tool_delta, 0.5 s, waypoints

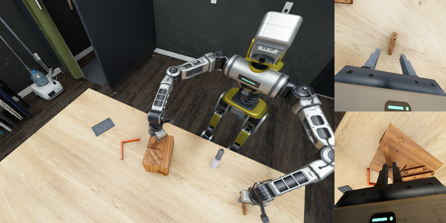R -81 831 465, 0 100 0, 55 0 -83, 13. L 375 956 156, 0 100 0, -98 0 18, 56. Base. Camera 1000, -3 78 62, 100 3 0

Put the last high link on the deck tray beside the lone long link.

R501499518500500500487 B500500500
